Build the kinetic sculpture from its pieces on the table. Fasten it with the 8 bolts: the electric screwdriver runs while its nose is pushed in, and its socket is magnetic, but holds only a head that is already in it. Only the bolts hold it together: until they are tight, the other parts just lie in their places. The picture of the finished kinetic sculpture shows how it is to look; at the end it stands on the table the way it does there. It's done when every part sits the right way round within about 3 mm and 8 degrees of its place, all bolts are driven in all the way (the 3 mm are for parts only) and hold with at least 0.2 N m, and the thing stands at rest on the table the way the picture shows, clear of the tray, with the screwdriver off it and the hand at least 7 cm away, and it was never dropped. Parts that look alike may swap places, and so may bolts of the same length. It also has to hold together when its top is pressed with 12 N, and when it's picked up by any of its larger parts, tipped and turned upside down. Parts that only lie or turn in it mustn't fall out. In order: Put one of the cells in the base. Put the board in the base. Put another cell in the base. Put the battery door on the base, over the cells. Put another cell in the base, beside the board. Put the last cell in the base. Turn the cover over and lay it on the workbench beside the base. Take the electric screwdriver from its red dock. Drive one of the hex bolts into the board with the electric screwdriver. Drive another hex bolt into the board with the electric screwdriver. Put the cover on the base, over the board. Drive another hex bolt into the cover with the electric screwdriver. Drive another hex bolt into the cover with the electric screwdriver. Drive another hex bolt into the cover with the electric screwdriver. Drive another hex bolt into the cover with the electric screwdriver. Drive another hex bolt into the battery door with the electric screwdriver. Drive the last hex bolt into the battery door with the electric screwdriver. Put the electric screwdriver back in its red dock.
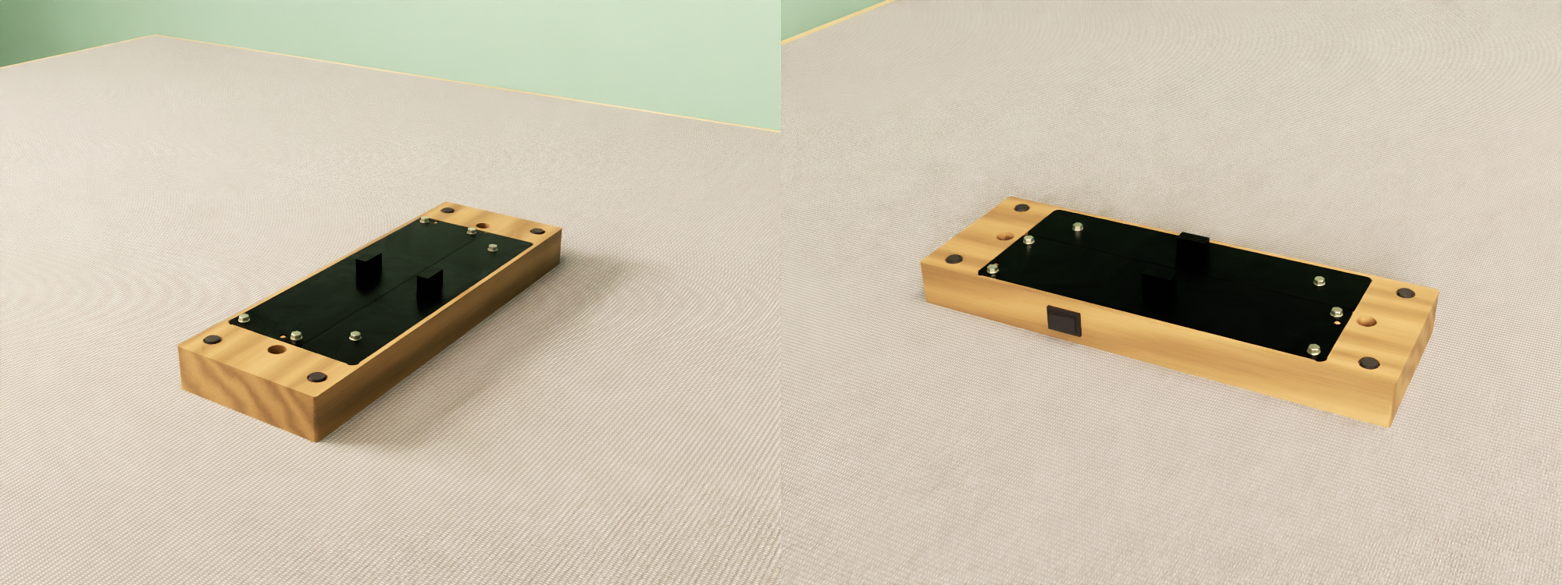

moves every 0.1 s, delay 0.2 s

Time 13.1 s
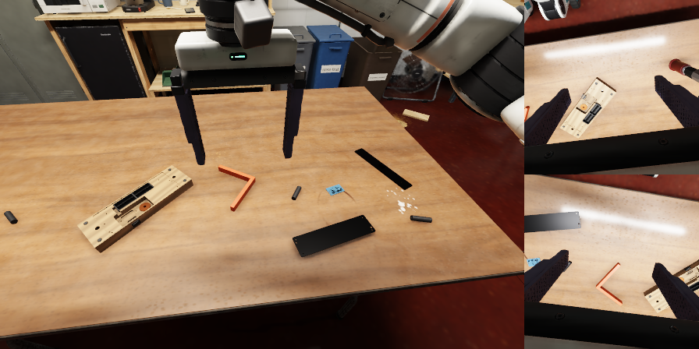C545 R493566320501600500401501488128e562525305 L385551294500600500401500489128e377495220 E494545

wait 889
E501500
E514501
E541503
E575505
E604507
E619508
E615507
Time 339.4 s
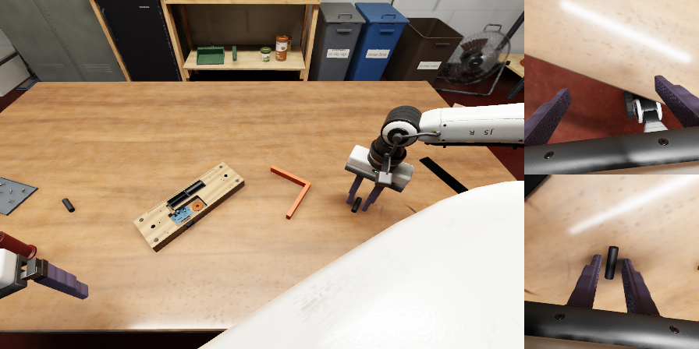C550 R565640335500600499415500553032e621540295 L401623267500600500587499549128e373543198 E470550

hold
hold
hold
hold
hold
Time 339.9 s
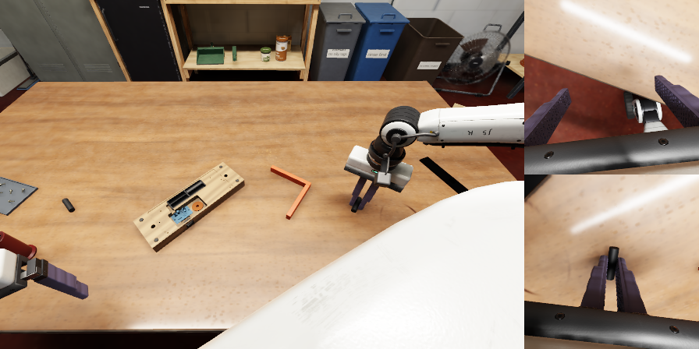C550 R565640335501600499415501553013e620540295 L401623267501600500587499549128e373543198 E470550

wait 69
R500498500
R500492500
R499482500
R497469499
R490462500500501500500
R475470502500502500500
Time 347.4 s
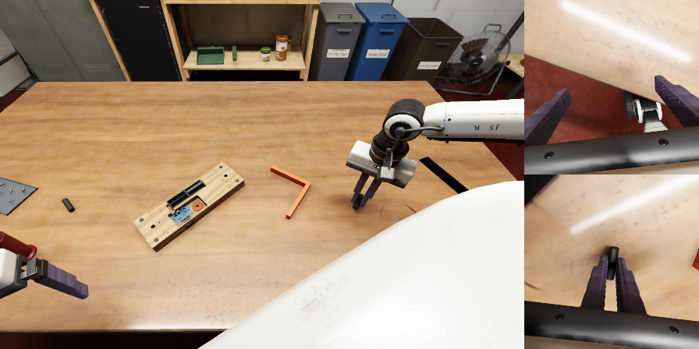C550 R565632335501600500415501553013e622539293 L401623267500600500587499549128e372543198 E470550

R461482505501502499500
R454492505501502499500e474507536
R451497504501503499500
R449499504502503499500
R449500504502503499500e461507535
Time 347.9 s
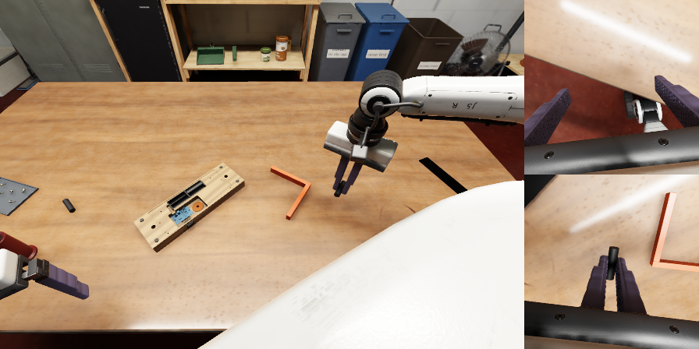C550 R545624337502600501418501557013e612543306 L401624267500600500587500549128e373544198 E470550

R450499504502503500500 Le500503499
R451498504502502500500e458503528
R451497504502502500500
R451496505502503499500
R452499504501503499500
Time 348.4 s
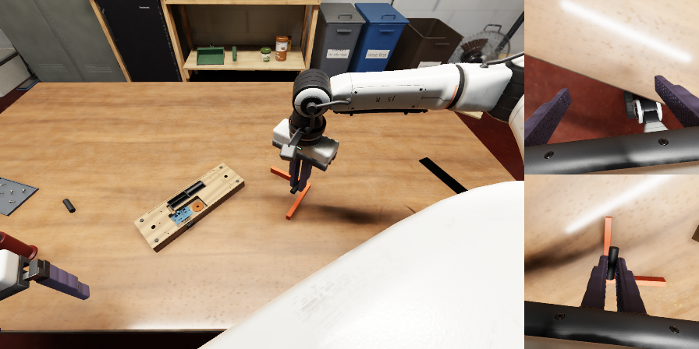C550 R518623339504600504421501561013e589545323 L401624267500600500587499549128e373544198 E470550

R451499505501503500500
R450499505502502500500
R450499505502502499500
R451500505502503499500
R451501505502503500500
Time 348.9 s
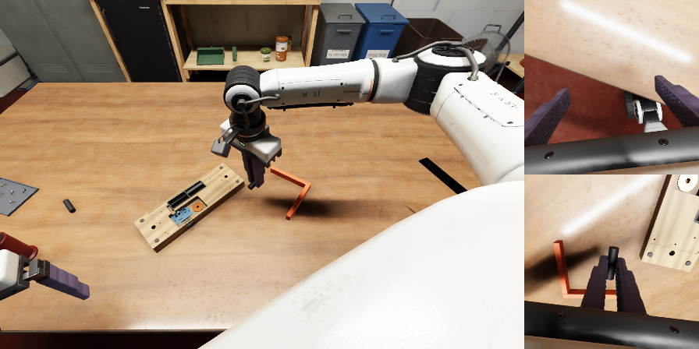C550 R491622342507600506424502565013e561548331 L401624267500600500587500549128e373544198 E470550

R451503504502502500500
R452504504502502500500
R454506505502503499500
R459508505
R469513503502501500500
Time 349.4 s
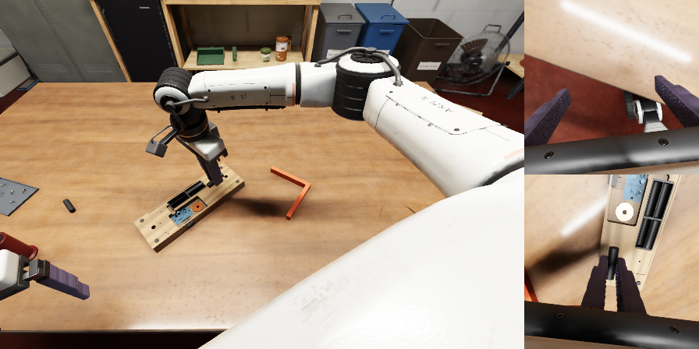C550 R465624344510599507428502570013e532549327 L401624267500600500587500549128e373544198 E470550

R481517502
R491517501
R498513501
hold
hold
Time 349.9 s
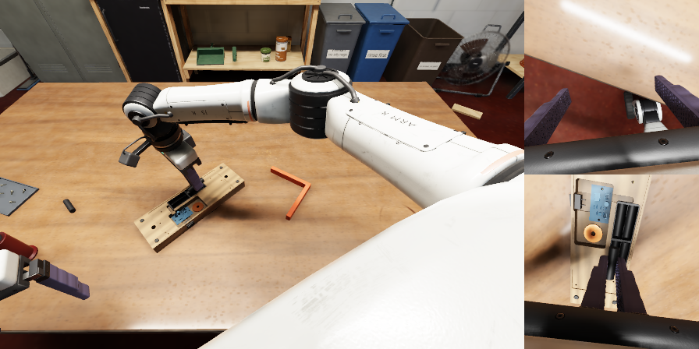C550 R455632345510599509429501570013e521553322 L401624267500600500587499549128e373544198 E470550

R500500500
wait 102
R499503500
R498506500501501500500
R498508500
R499507501
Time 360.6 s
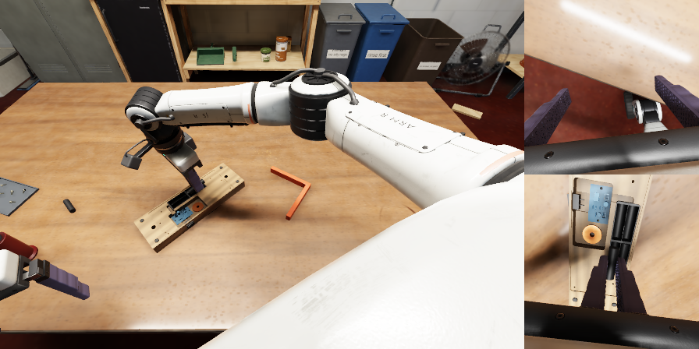C550 R455633345510599509429501570013e520554322 L401624267500600500587499549128e373544198 E470550

R499504500
R499501499
R498500498
R498500498
hold
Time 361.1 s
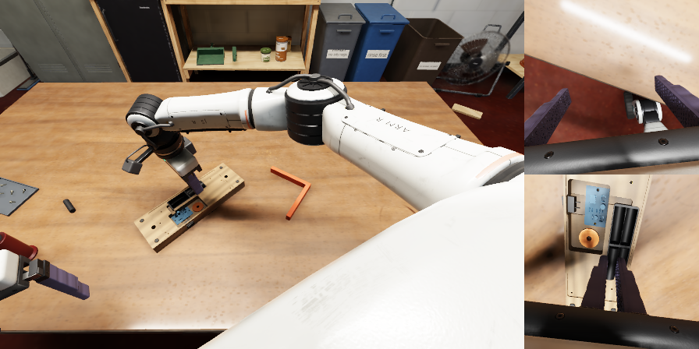C550 R454635345510599510430500571013e520554321 L401624267500600500587499549128e373544198 E470550

hold
R499501499498499502500
R499502500495499504500
R499503500494500506500
R499504500494500506514
R499502499496500504506
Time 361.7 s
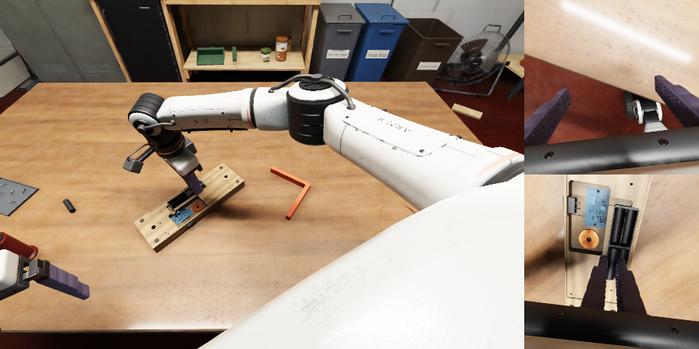C550 R454636345507600506429501570013e522555322 L401624267500600500587499549128e373544198 E470550

R499502499
hold
hold
hold
hold
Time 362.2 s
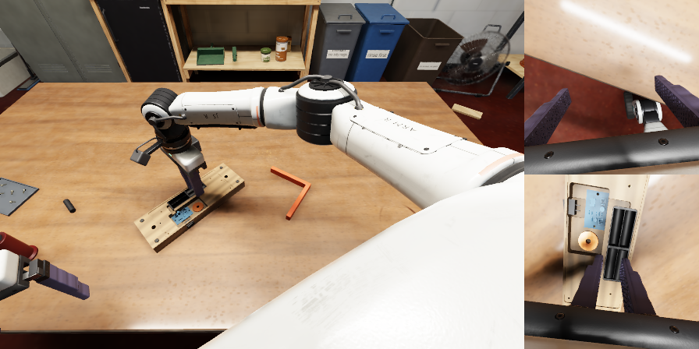C550 R454636344502600501429501570019e524556323 L401624267500600500587499549128e372544198 E470550

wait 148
R500500501
R500493501
R503483501500501500531
R512474501500504501500
R524473502500507501500
R539481504500511500500
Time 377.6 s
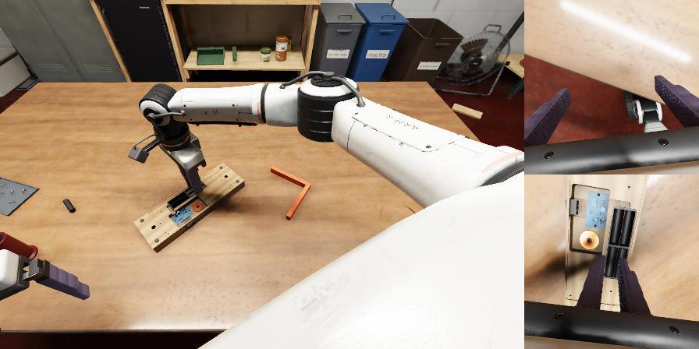C550 R455631344502600501430501571019e528553325 L401624267501600500587499549128e373544198 E470550

R550491504499514499500
R553496503499515499500
R553498503499515500500
R553499504499515500500
R554499504499515499500
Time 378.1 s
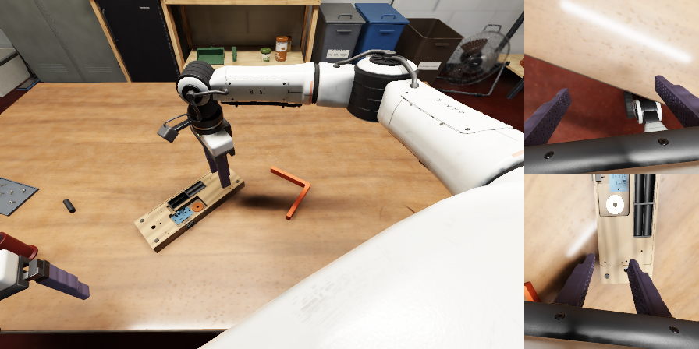C550 R478624346501600501448500585050e554550331 L401624267501600500587499549128e373544198 E470550

R554499503499516499500
R553498503499516500500
R552498502499515500500e546492488
R551498502499515499500
R550499503500515499500
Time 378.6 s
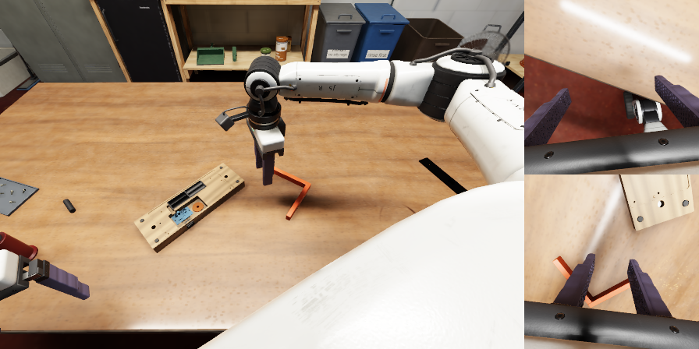C550 R507623348500600500475500597050e581548326 L401624267501600500587499549128e373544198 E470550

R550501503500515500500
R551502502499515500500
R552500503499515499500
R552500505500515499500
R552500506500515500500
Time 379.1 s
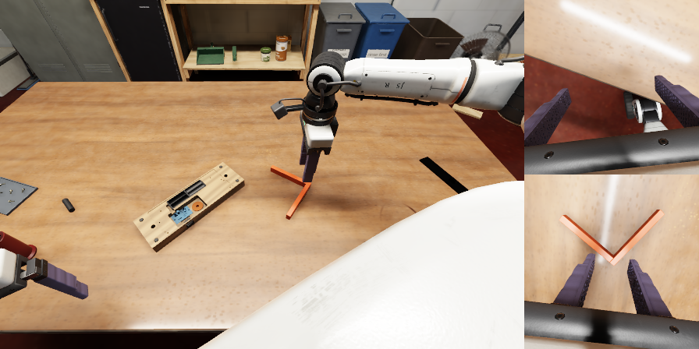C550 R535622349500600499503501600050e603544314 L401623267501600500587499549128e372544198 E470550

R551500505500515500500
R551500503500516500500
R550501502500516500500
R550501503500515499500
R549501504500515499500
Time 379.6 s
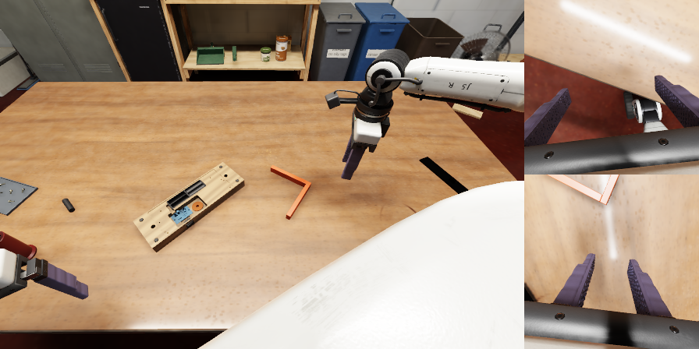C550 R563622351500600499532501595050e618540299 L401623267501600500587499549128e373544198 E470550

R550500504500515500500
R552500504500515500500
R555501503500516500500
R556503504500516500500
R556504504500515499500e506499487
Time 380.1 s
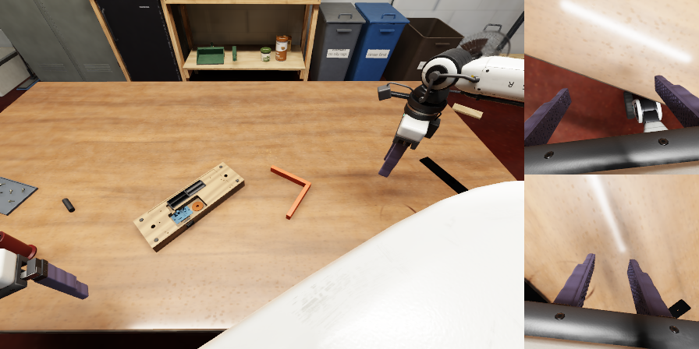C550 R591622353500600499558501582050e625536287 L401623267501600500587499549128e373544198 E470550

R555503503500515499500
R553501503500515500500
R551501502500515500500
R549502502501515499500
R548502503501515499500
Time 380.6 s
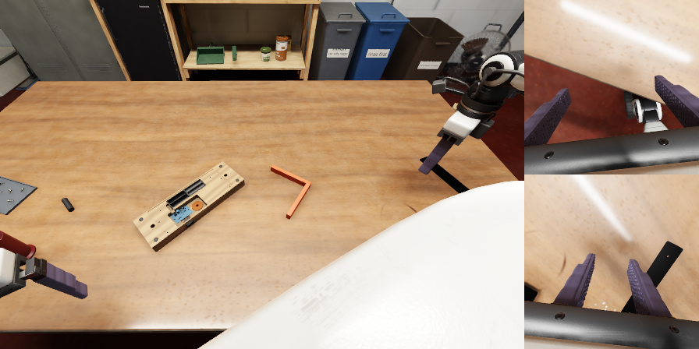C550 R621623354499600499579502561050e626534283 L401623267501600500587499549128e372544198 E470550

R544504503500514499500
R533512503500510499500
R521518503500506499500
R510519502
R503515501
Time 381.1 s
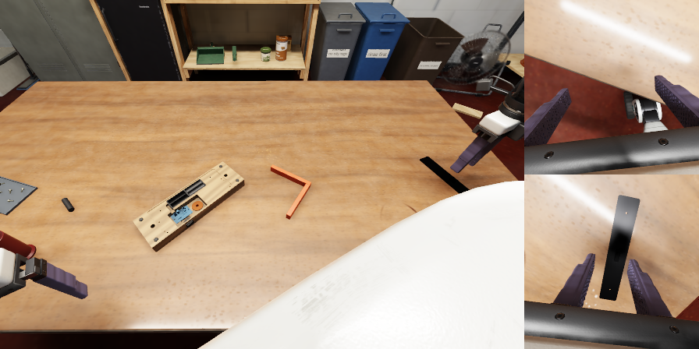C550 R643627356499600499591501541050e625536287 L401623267501600500587499549128e372544198 E470550

R500508500
hold
hold
hold
hold
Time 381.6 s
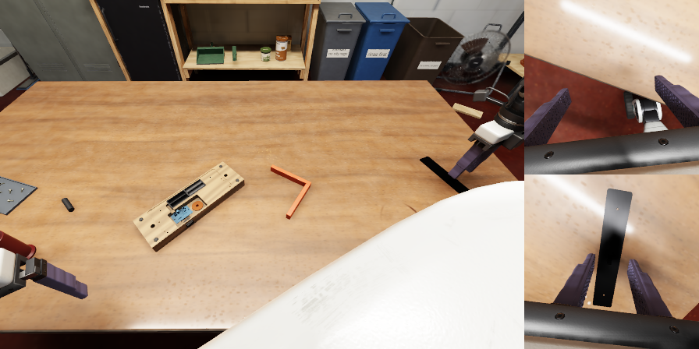C550 R644632356500600499592501540050e624537289 L401623267501600500587499549128e373544198 E470550

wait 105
R500502500500501500472
R500508498
R500514496
R500518497
R499518499
R499515500
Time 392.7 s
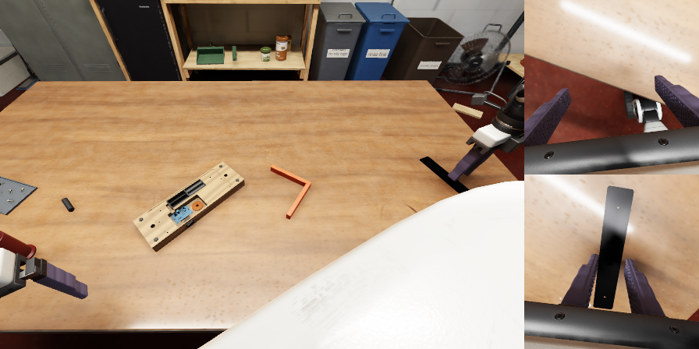C550 R644636355500600499592501539022e623538290 L401623267501600500587499549128e373544198 E470550

R499509500
R500504500
hold
R500503500500500500478
hold
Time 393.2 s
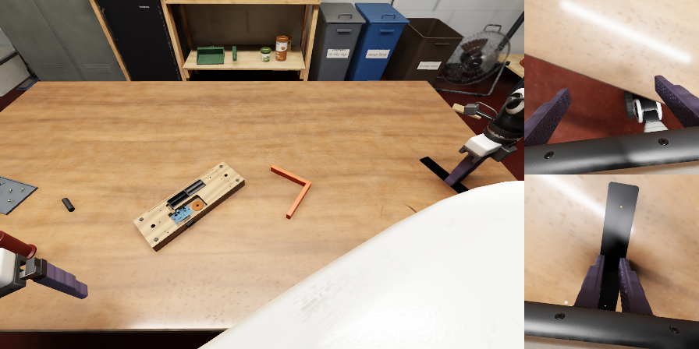C550 R644641355500600500592500539022e623539292 L401623267501600500587499549128e373544198 E470550

hold
hold
hold
R500504500
hold
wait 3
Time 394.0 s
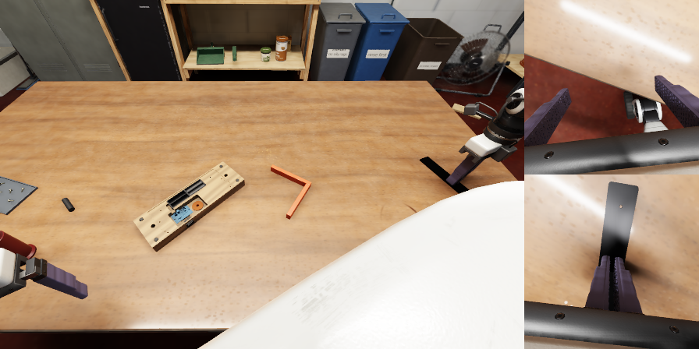C550 R644641355500600500592500539007e623539292 L401623267501600500587499549128e373544198 E470550

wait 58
R500503500
R500498500 L500495500
R500490500 L500487500
R499474500 L499473501
R497459498 L498461502
R487456496 L499455501
R473462494 L500455500
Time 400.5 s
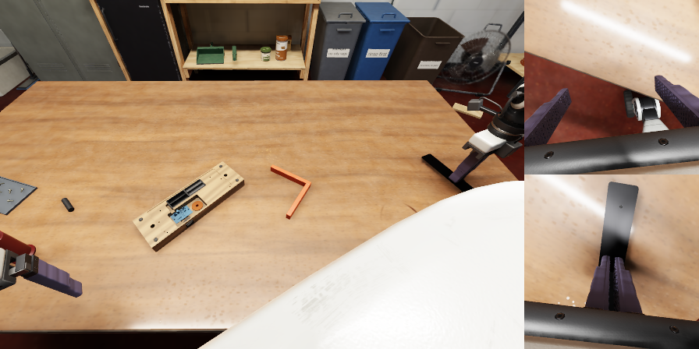C550 R643633355500600500592500539007e625535287 L401614267500600501587499549128e372540197 E470550

R461470493 L501454499
R454477492 L500453498
R452481491e503497490 L501457498e501482503
R452483491 L502462499
R450483491 L501472500
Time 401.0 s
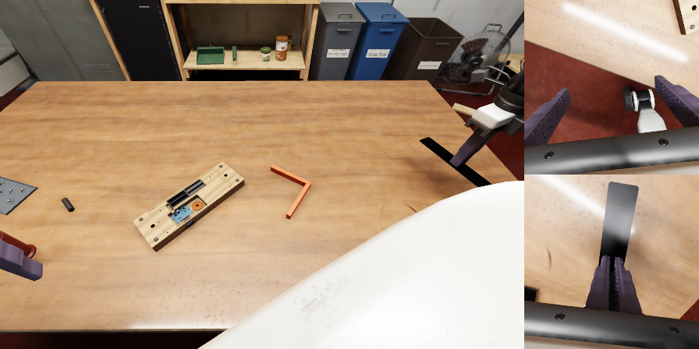C550 R625616351501600500592499539007e628530277 L401589267500600501587499549128e373532197 E470550

R448484490 L500483501
R448484490 L500492501
R450485491 L500497500
R451484492
R451483493e494510517
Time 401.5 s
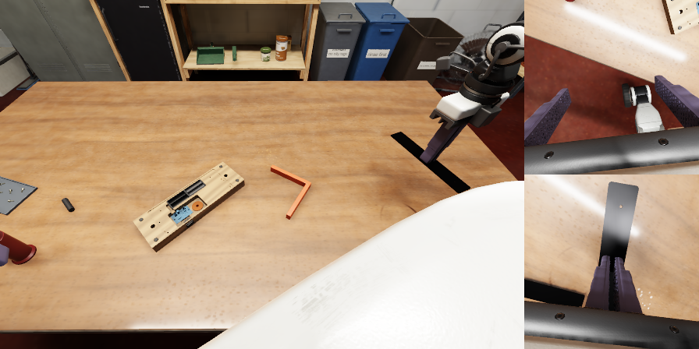C550 R598606346501600500592499539007e628530279 L401578267500600500587499549128e373529199 E470550

R451483493 Le500500500
R451484491499500501500e490511524
R451484493
R453485494
R453483493e480509532
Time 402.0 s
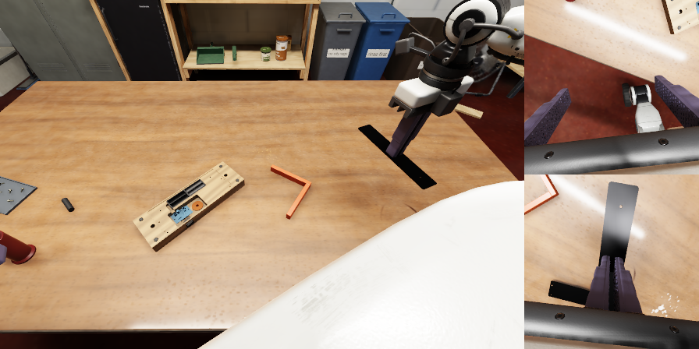C550 R571597342500600500592500539007e623535291 L401577266500600500587499549128e373529199 E470550

R453483491
R452482491e472507535
R451483491
R450483492e462504536
R450484492
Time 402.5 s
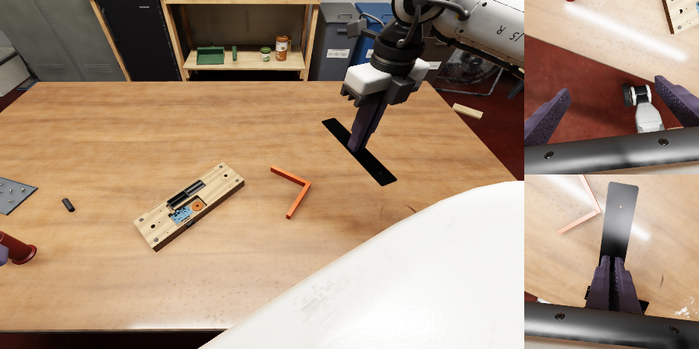C550 R546589338500600500592500539007e609542309 L401579267500600500587499549128e373529199 E470550

R454484492e461492528 L500500500
R459485493e467483521
R469488495e476483513 Le500502500
R480494496
R490497498
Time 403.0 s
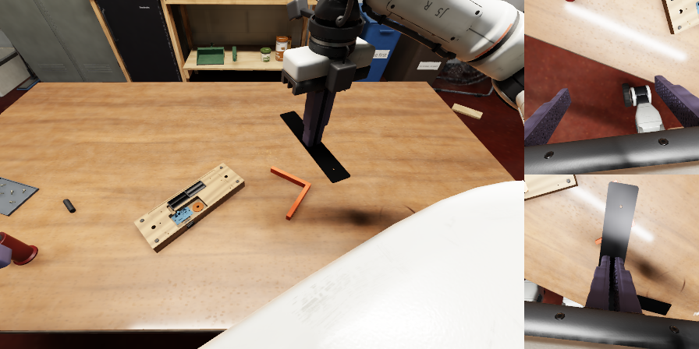C550 R521581334500600500592500539007e589538323 L401580267500600500587499549128e373530199 E470550

hold
hold
hold
hold
hold
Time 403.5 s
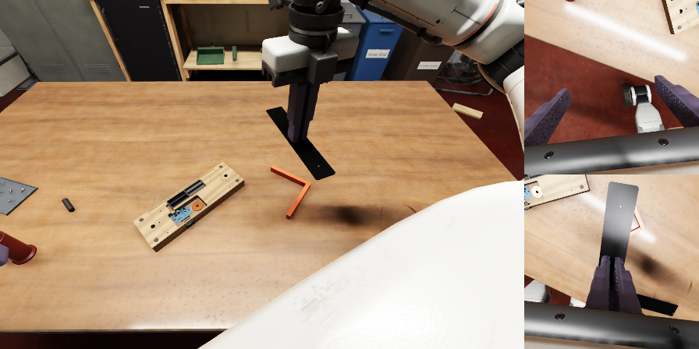C550 R517578333499600500592501539007e587536324 L401578267500600500587499549128e373529199 E470550

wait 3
B492500500
B478500500
R501499498 B463500500
B455500500
B456500500
B467500500
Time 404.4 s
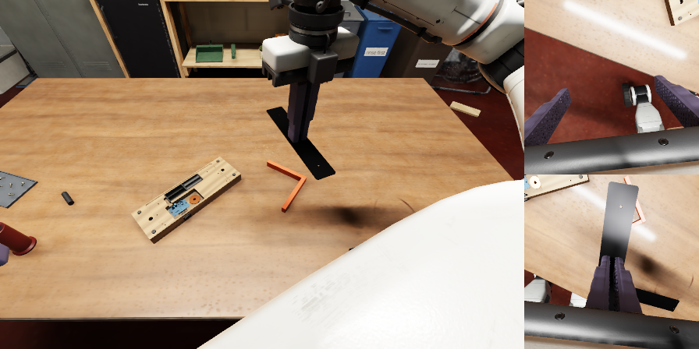C550 R517578333500600499592501539007e589536322 L401578267501600500587499549128e374529197 E470550

B484500501
R498501502 L498501501 B497500504
R494501503499499499500 L497502499500499500500 B502500511
R490500501500498500500 L496501492500498500500 B502500520
R487499499501496500500e489496504 L494499486500497500500 B500500529
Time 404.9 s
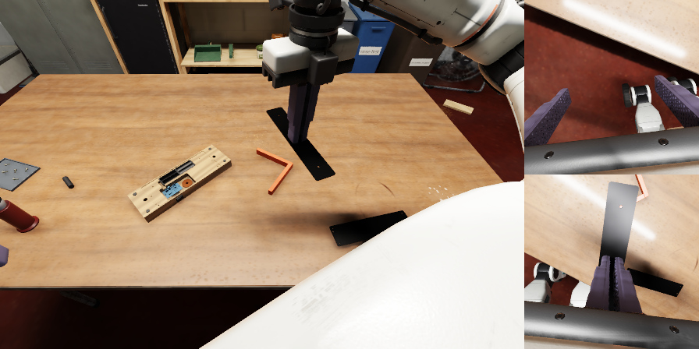C550 R517579333499600500592501539007e586536325 L401578266500600500587500549128e373529197 E470550

R484500500501496500500 L493499485500496500500e500502484 B500500538
R483500500500496500500 L493500485500496500500 B500500547
R483499500500496500500 L493500485500496500500 B500500554
R485500499500496500500 L494501485499496499500 B499500561
R486500499500497500500 L495500487500497500500 B499500566
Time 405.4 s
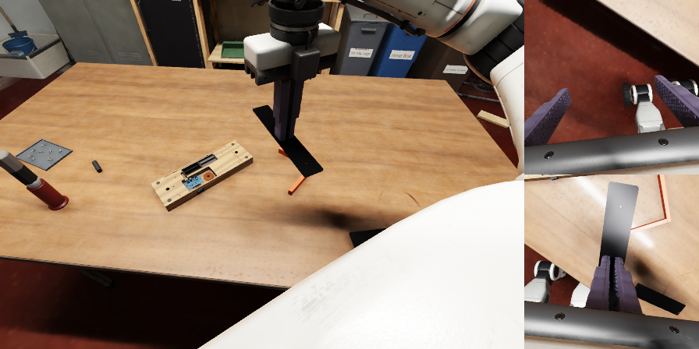C550 R509578333500600500589501545007e576533329 L398577259500600501584500555128e373529186 E470550

R488500500500497500500 L496500488500497500500 B500500571
R490500500 L497500490500497500500 B500500575
R491500500501498501500 L497500492499498500500 B500500579
R492500499501498501500 L497500493499499500500 B500500581
R495500499 L498499495500499500500 B500500581
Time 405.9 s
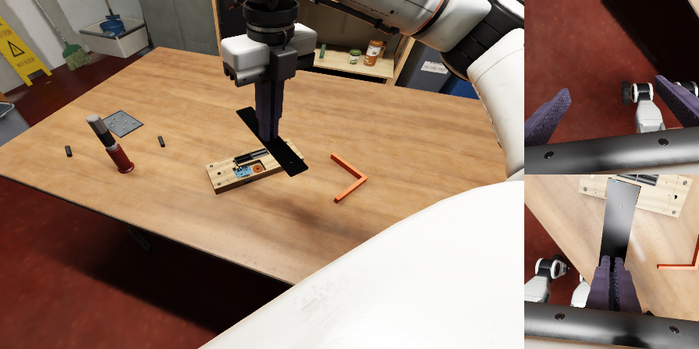C550 R502578333500600499587500550007e569533331 L395577253500600501580499560128e374531179 E470550

R497500500 L499500497 B500500580
R499499500500500500500 B500500579
R501499500 L501500501 B500500577
R503500500 L502500503 B500500574
R506500500500501500500 L502500505500501500500 B500500569
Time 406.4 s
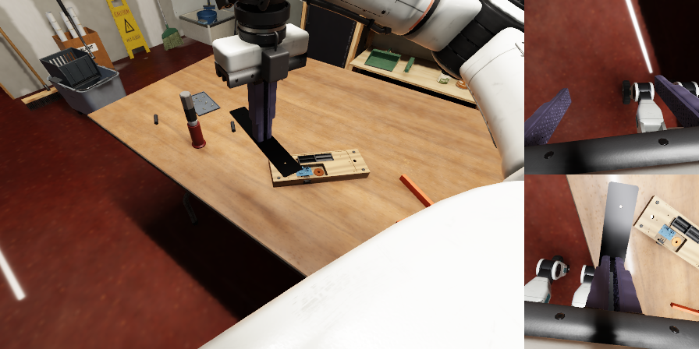C550 R500577333500600500586501551007e568533331 L395577251500600501580499561128e375531178 E470550

R508500501500502500500 L502500507500502500500 B500500564
R509500501500502500500 L503500509500502500500 B500500557
R511500500500503500500 L504500510500502500500 B500500550
R513500500500503500500 L505500511499503500500 B500500542
R514500500500503500500 L505500513499504500500 B500500534
